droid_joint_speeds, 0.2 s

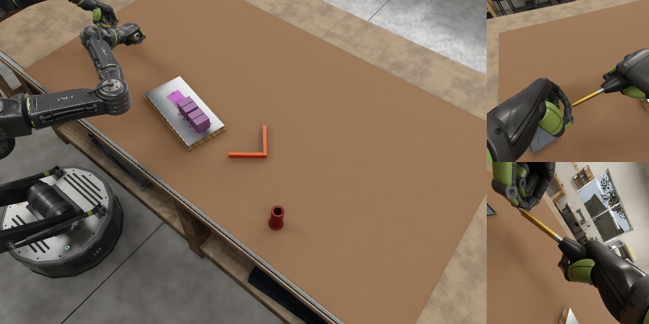R joints 82 33 -88 101 24 -72 60, 620 -114 879, 42 -22 -88, 90 25 36, 0, tips 36 65 102, 20 36 70, 6 35 70, -9 31 66, -21 29 63. L joints 77 26 -66 77 75 -70 57, 591 32 884, -26 -48 -84, -96 6 26, 0, tips 18 -40 106, 19 -52 108, 6 -45 63, -11 -43 56, -22 -42 51. Torso joints 300. Base. Camera -36 -1171 1863, 42 35 -84, 64 -77 0

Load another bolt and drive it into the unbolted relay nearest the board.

[-0.02, -0.04, 0.00, -0.02, -0.03, -0.01, 0.02, 1.00, 0.000, 0.000, 0.000, 0.000, 0.000, 0.000, 0.000, 0.000, 0.000, 0.000, 0.000, 0.000, 0.000, 0.000, 0.000, 0.00, 0.00, 0.00, 0.00, 0.00, 0.00, 0.00, 1.00, 0.000, 0.000, 0.000, 0.000, 0.000, 0.000, 0.000, 0.000, 0.000, 0.000, 0.000, 0.000, 0.000, 0.000, 0.000, 0.000, 0.000, 0.000, 0.00]
